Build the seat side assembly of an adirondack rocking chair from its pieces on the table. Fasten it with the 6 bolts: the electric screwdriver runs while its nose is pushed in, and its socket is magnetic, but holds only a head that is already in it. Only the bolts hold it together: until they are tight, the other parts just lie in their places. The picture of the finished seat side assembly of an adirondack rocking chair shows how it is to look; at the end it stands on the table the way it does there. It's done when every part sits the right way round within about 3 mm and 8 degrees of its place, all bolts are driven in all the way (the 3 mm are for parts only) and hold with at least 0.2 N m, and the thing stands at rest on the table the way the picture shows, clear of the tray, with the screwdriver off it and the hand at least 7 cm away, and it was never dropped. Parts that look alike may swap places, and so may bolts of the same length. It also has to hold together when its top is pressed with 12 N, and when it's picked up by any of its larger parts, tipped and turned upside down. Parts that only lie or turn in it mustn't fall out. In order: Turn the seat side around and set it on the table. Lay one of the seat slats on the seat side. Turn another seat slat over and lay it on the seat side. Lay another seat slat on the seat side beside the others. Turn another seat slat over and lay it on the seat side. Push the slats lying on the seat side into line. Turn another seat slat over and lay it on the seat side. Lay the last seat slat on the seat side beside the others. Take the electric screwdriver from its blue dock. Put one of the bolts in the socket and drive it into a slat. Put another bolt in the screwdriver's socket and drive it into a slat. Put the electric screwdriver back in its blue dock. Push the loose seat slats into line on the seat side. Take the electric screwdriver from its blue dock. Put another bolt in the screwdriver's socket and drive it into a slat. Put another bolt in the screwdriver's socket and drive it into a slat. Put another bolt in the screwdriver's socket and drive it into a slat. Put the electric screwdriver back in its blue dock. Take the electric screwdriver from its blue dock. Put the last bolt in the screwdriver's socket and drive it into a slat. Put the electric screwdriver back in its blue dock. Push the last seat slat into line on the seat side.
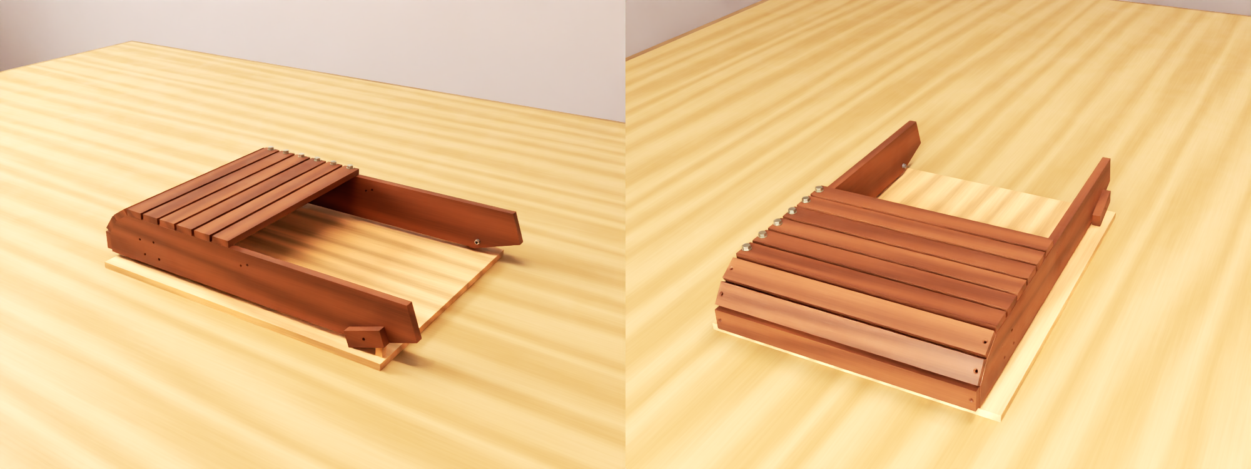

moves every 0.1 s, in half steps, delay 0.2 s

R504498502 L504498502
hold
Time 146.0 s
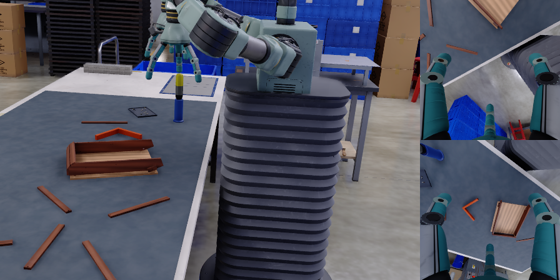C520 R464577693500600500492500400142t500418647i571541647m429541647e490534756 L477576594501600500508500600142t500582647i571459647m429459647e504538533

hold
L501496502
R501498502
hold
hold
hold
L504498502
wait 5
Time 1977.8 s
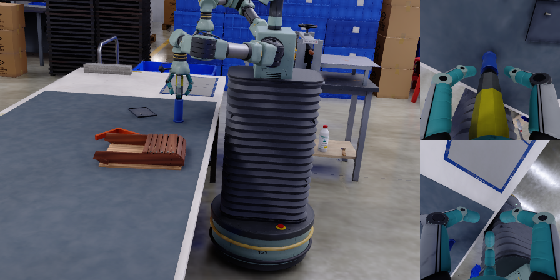C520 R496599892499600500600501492040t500472632i524514633m476514632e546540943 L471634771500600500413500549055t500536646i530482646m469482646e497572705

Lt500498499i497502499m503502499
Lt500489496i485509493m514508494
Lt500479490i473515484m525514485
Lt500472485i465520475m533519477
Lm531517478
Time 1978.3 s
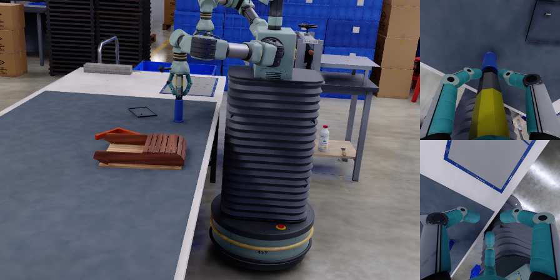C520 R496599892499600500600501492040t500472632i524514633m476514632e546540943 L471634771500600500413500549030t500523645i520488646m480489645e497572705

hold
Lm530516479
Lt500475486
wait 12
Lm530515479
hold
hold
L503498500
L503492500
L503478500
L503460500i466519475
L503436500500500500500
L503416500
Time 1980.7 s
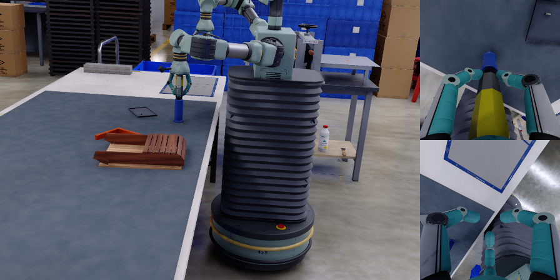C520 R496599892499600500600501492040t500472632i524514633m476514632e546540943 L471633771501600500413500549027t500521645i520488645m482490644e497571706

L502402499
L499392498i467520475
L497388497
L499386498
L502392499
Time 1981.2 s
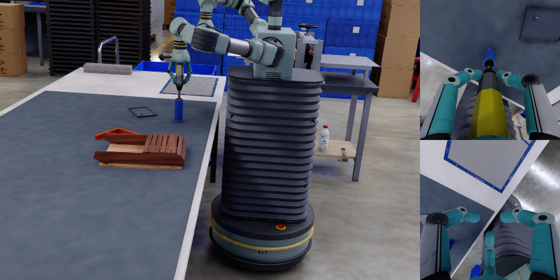C520 R496599892499600500600501492040t500472632i524514633m476514632e546540943 L471617771500600500413500549027t500521645i520488645m482490644e499560706

L503402500m531514480
L503420500
L503440500
L503460500
hold
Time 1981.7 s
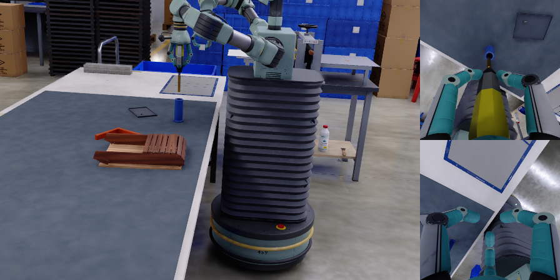C520 R496599892499600500600501492040t500472632i524514633m476514632e546540943 L471598771501600500413500549027t500521645i520489645m482490644e501550709

Lm530514480
L502494499
hold
Lt500476486
hold
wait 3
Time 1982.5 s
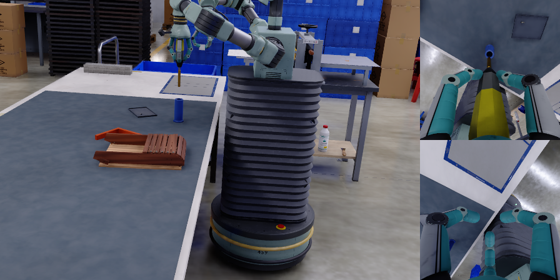C520 R496599892499600500600501492040t500472632i524514633m476514632e546540943 L470595771501600500413500549027t500521645i520489645m482489644e502548709

hold
hold
hold
hold
Lm531514480
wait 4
Lt501476486i466519475
Lt501476486m530513480
Lt501476486
Lt501476486
Lt501476486
Lt501476486i466519474
Lt501476486
Lt501476486
Lt501476486
Lt501476486
Lt501476486
Lt501476486
Lt501476486
Lt501476486
Lt501476486
Lt501476486i465520473
Lt501476486
Lt501476486
Lt501476486
Lt501476486
Lt501476486
Lt501476486
Lt501476486
Lt501476486
Lt501476487
Lt501476487
Lt501476487
Lt501476487m530513481
Lt501476487
Lt501477487
Lt501477487i465519474
Lt501477487
Lt501477487i465520473
Lt501477487
Lt501477487
Lt501477487
Lt501477487
Lt501477487
Lt501477487
Lt501477487
Lt501477487
Lt501477487
Lt501477487
Lt501477487
Lt501477487
Lt501477487
Lt501477487m529512481
Lt501477487
Lt501477487
Lt501477487i464520472
Lt501477487
Lt501477487
Lt501477487
Rt500503500i498499500m502499500 L503494500t501477487
R499500506500508500500t500511500i491494500m509495500 L503492507502502499500t501477487
R496506514500518500500t500512500i490494500m510494500 L504490520504502499500t501477487
R484520528500540500500t500500499i498499499m501499499 L504484540510504500500t501477487
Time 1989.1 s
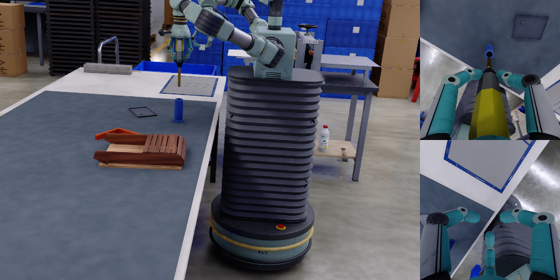C520 R496599892499600500600501491035t500475632i522513633m478513632e546540943 L470595771501600500413500549027t500521645i520488645m482489644e502548709

R473534543500560500500t500504497i492495494m508495495 L502480560516508497500t501477487
R461548557500584500500t500511493i484491487m516491488e484554521 L504470584522510498500t501477487
R453556569500600500500t500519489i477487481m523487482 L503464603529514497500t501477487
R448564573500612500500i482490486m518490486 L505462617532514498500t501477487
R445566575501618502500t500509496i488494494m512494493 L506462621534516498500t501477487
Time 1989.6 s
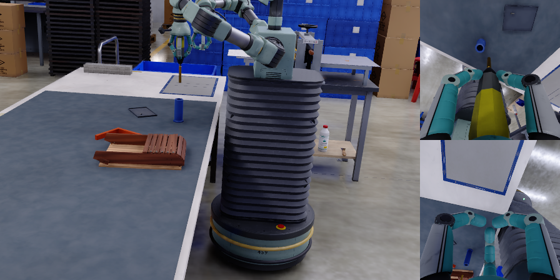C520 R490606900499600500588500452001t500490627i506503624m493503625e545547946 L471591783502599511416496553027t500521645i520488645m482489644e498549715

R444568577501622502500t500494507i507505508m494505508 L506462621534514498500t501477487
R441566579501622502500 L509460622534516501500t501477487
R442566581501622502500m493505505 L507458620534514501500t501477488i465520473m529512482
R443566582501622502500 L508458617534514501500t501477488
R446568582500622500500 L504460607532512502500t501477487
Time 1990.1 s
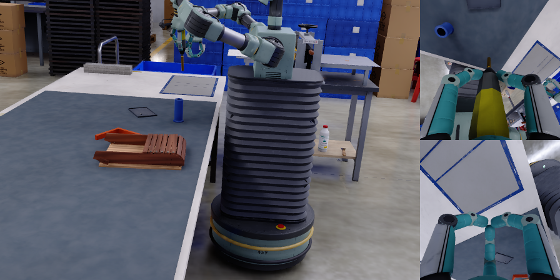C520 R478620916499600500525500403012t500486632i512507632m488507632e542557948 L471584808505595532422484560027t500521645i520488645m482489644e490552727

R444568584501622502500t500499500e462536492 L503464593530512502500t501477487i465519473
R443566579503622500500 L502472573523510502500t501477487
R442564578503622500500 L502478553517506502500t501477488
R444562574501620502500 L501486530t501477488
R445562575501622502500 L501490514506502501500t501477487
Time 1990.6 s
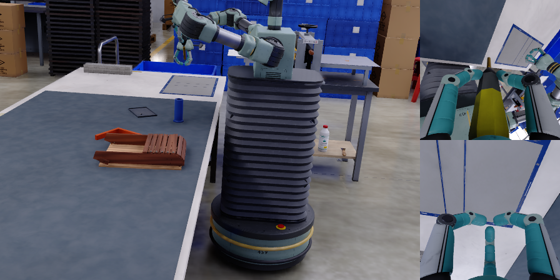C520 R467634932500600501445501416015t500484632i513508633m486508633e535564947 L471578827507588548426472562027t500521645i520488645m482489644e486554737

R448564576501620502500 Lt501478487i466519474
R448564576501620502500 Lt501478488
R451562570501612502500 Lt501478488m529511482
R455556562501600502500 Lt501478488i465520473
R463544550501578502500 Lt501478488
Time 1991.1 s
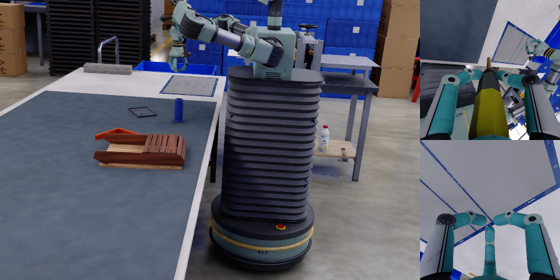C520 R456647947501600500402501482015t500484632i513508633m486508633e525574943 L471578829508586550427471562027t500521645i520488645m482489644e485555738

R475532536501556502500 Lt501478488i466519474
R486518521501534502500 Lt501478488
Lt501478488
R501500502 Lt501478488
Lt501478488
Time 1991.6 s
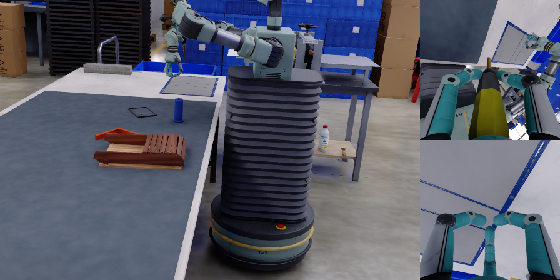C520 R450654955501600500402501522015t500484632i513508633m486508633e517580937 L471578829508586550427471562027t500521645i520488645m482489644e485555738

Lt501478488
Lt501478488
Lt501478488
Lt501478488
Lt501478488
Lt501478488
Lt501478488 B500503501
Lt501478488 B500509502
Lt501478488i465519474m528511483 B501518503
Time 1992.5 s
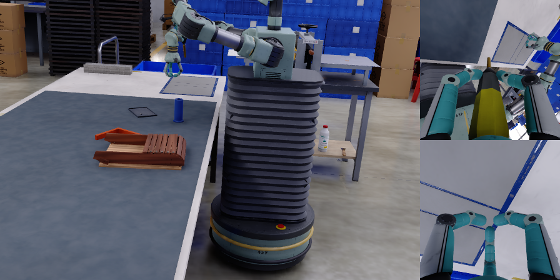C520 R450654955500600500402500522015t500484632i513508633m486508633e517580937 L471578829508586550427471562027t500521645i520488645m482489644e485555738

Lt501478488 B501527504
Lt501478488 B501535506
Lt501478488 B501543508
Lt501478488i466519474 B501550509
Lt502478488 B501557509
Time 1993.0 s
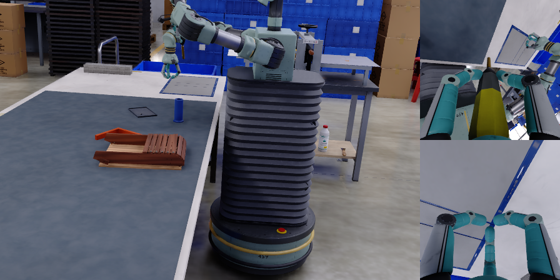C520 R446654938500600500402500520015t500484632i513508633m486508633e514580922 L469578813507586550426471560027t500521645i520488645m482489644e485555722

Lt502478488 B502562510
Lt502478488 B502567512
Lt502478488i465519473 B502571513
R503496497 Lt502478488 B501574513
Lt502478488 B502577513
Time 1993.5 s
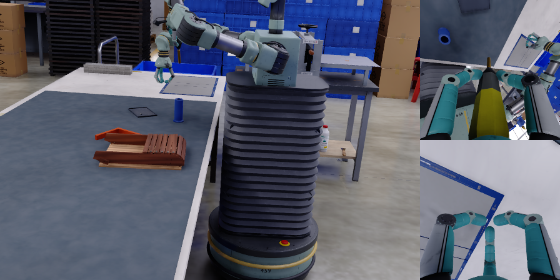C520 R439654902501600500401501517015t500484632i513508633m486508633e507580888 L467578778505586550424471558027t500521645i520488645m482489644e486555687

Lt502478488i466519474 B502578514
Lt502478488 B502578514
Lt502478488 B501577514
Lt502478488 B501575513
Lt502478488 B502573513
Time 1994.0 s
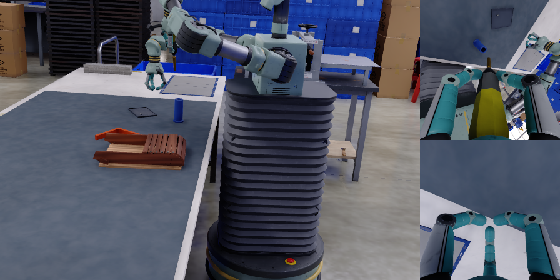C520 R432654857501600500401501512015t500484632i513508633m486508633e501580846 L465578734503586550421471554027t500521645i520488645m482489644e489555645

Lt502478488 B502569512
Lt502478488 B501564511
Lt502478488i465519473 B501559510
Lt502479488 B501553509
Lt502479488 B502546508
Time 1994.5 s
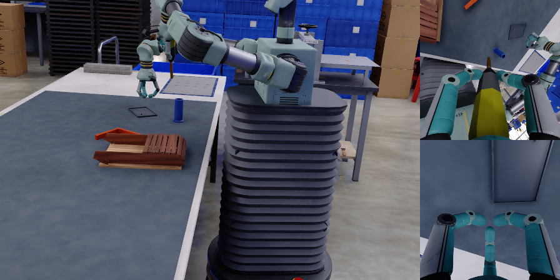C520 R427654817501600501400501508015t500484632i513508633m486508633e497580809 L466578695501586551419471551027t500521645i520488645m482489644e493555608

L503496500t502478488 B501538507
Lt502478488 B501530506
Lt502478488 B500522504
Lt502478488 B501513502
Lt502478488
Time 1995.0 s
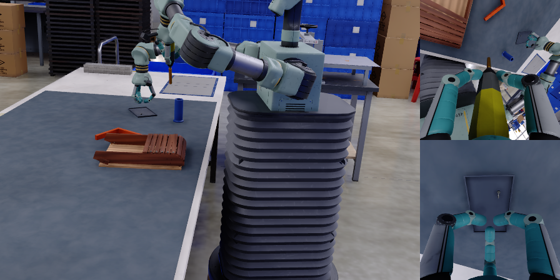C520 R426654795500600501400500506015t500484632i513508633m486508633e495580789 L467578674499586551418471549027t500521645i520488645m482489644e496555588

Lt502479488
Lt502479488m528510483
Lt502479488
Lt502478488i465520473
Lt502478488
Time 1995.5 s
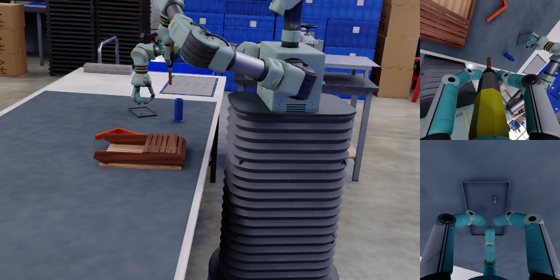C520 R425654795500600500400500506015t500484632i513508633m486508633e495580788 L467578674499586550418471549027t500521645i520488645m482489644e496555587

Lt502478488
Lt502478488
Lt502479488
Lt502479489i466519474
Lt502479488
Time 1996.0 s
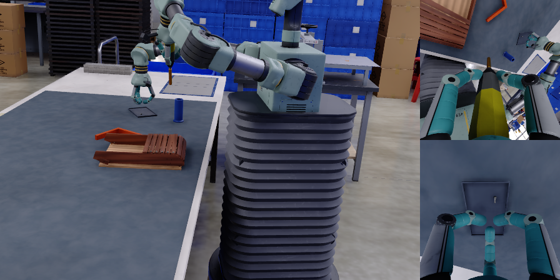C520 R425654794500600500400500506015t500484632i513508633m486508633e495580788 L467578674499586550418471549027t500521645i520488645m482489644e496555586

Lt502479488i465519473
Lt502479489
Lt502478488
Lt502478488
Lt502479488
Lt502479488
Lt502479488
Lt502479489
Lt502479488
Lt502479488
Lt502479489
Lt502479488
Lt502479489
Lt502479489
Lt502479489
Lt502479489m528510484
Lt502479489
Lt502479489
Lt502479489
Lt502479489i466519474m527510484
Lt502479489
Lt502479489
Lt502479489i465519473
Lt502479489
Lt502479489
Lt502479489
Lt502479489
Lt502480489
Lt502480489
Lt502480489
Lt502479489
Lt502479489
Lt502479489
Lt502479489
Lt502479489
Lt502480489m527509484
Lt502480489
Lt502480489
Lt502479489
Lt502479489
Lt502479489
Lt502479489
Lt502480489
Lt502480489
Lt502480489
Lt502480489
Lt502479489i465520472
Lt502479489
Lt502479489
Lt502479489i465519473
Lt502480489
Lt502480489
Lt502480489
Lt502480489
Lt502480489i465520472
Lt502480489
Lt502479489
Lt502479490m528509484
Lt502479490i465519473
Lt502480489
Lt502480489i466519474m527509484
Lt502481490i467519475m527509485
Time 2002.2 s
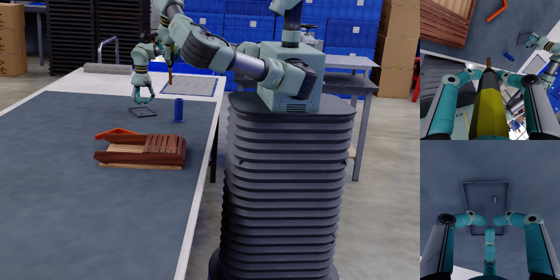C520 R425654794500600500400500506015t500484632i513508633m486508633e495580788 L467578674499586550418471549027t500521645i520488645m482489645e496555586

Lt502481490i467518476m526508485
Lt502481490
Lt502481490
Lt502482491m526508486
Lt502482491i468518477
Lt502482491
Lt502482491
R505498496 Lt502482491m525508486
R505504491 Lt502482491
R505516483500498500500 Lt502482491
R501532473500496500500 Lt502482491
R499544470 Lt502482491
R497548471498496501500 Lt502482491
R499544480 Lt502482491
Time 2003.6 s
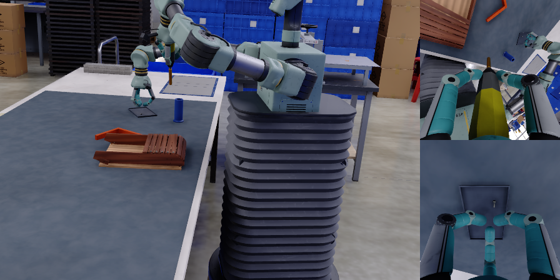C520 R425658791501600500400501504015t500484632i513508633m486508633e494582787 L467578674499586550418471549028t500521645i520488645m482489645e496555586

R500534487 Lt502482491
R502524493 Lt502482491
R505514496 Lt502482491
Lt502482491
R506502498 Lt502482491
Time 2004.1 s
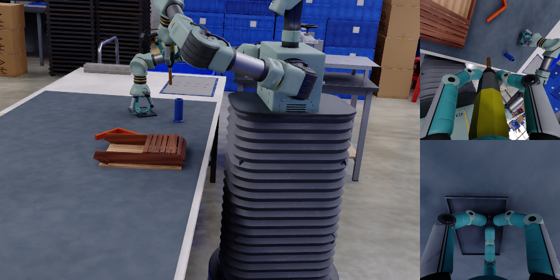C520 R425666789500600500400500503015t500484632i513507632m486508632e493587786 L467578674499586550418471549028t500521645i520488645m482489645e496555586

Lt502482491
R504502499t500502500i499499501m502499500 Lt502482491i468517477
Rt500502499i498499499m503499498 Lt502482491
Rt500505497i494496496m507496496 Lt502482491
Rt500507496i491495494m510494494 Lt502482491i468518477
Lt502482491
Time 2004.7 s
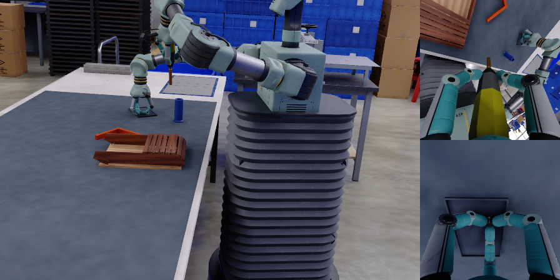C520 R425666789500600499400500503009t500487631i510506631m489506631e493587786 L467578674499586550418471549028t500521645i520488645m482489645e496555586

Rt500505498i494496497 Lt502482491
Rt500505498i494496497m505497497 Lt502482491
Lt502482491
Rt500506497i493496496m506497496 Lt502482491
Ri493495496 Lt502482491
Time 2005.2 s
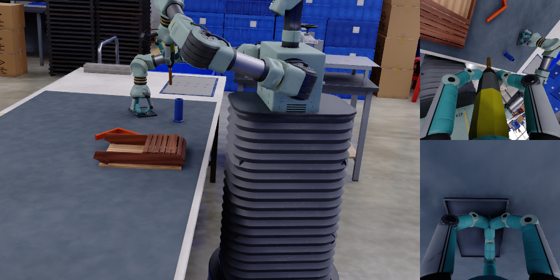C520 R425666789500600499400500503001t500490630i507504629m494503629e493587786 L467578674499586550418471549028t500521645i520488645m482489645e496555586

Rm507497495 Lt502482491
Rt500506497 Lt502482491
Ri493495495 Lt502482491
Lt502482491
Lt502482491
Lt502482491
Lt502482491i468517477
Lt502482491
Ri493494495 Lt502482491
Lt502482491
Lt502482491
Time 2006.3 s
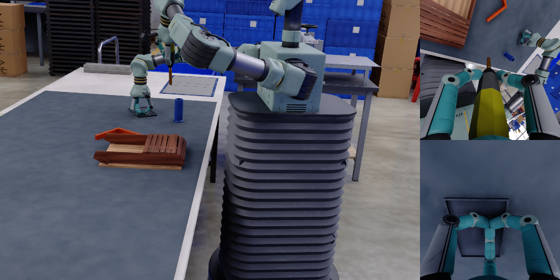C520 R425666789500600499400500503000t500491631i507505630m494503630e493587786 L467578674499586550418471549028t500521645i520488645m482489645e496555586

Lt502482491
Lt502482491
Lt502482491
Lt502482491
Lt502482491
Lt502482491
Lt502482491
Lt502482491
Lt502482491
Lt502482491
Lt502482491
Lt502482491
Lt502482491
Lt502482491
Lt502482491
Lt502482491
Lt502482491
Lt502482491
R504496499 Lt502482491
R504492499 Lt502482491
R503478500 Lt502482491
R503458500500498500500 Lt502482491
R505438493498486501500t500507496i492493494m507496494 Lt502482491
R510428484496470501500 Lt502482491
R518432468491442502500 Lt502482491
R524442457487416503500 Lt502482491
